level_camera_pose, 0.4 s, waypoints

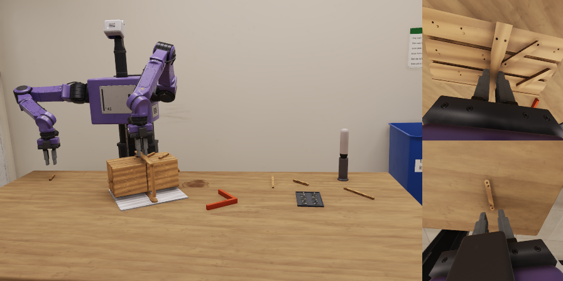R -814 489 1857, 0 100 -1, -99 0 -15, 24. L -306 390 1582, 0 100 0, 91 0 42, 17. Base. Camera 1324, -1 21 98, 100 4 0
R297622714500600499401500485024 L424597646500600500591500542017 B500500500

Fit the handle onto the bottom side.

L424598645500600500591500542000
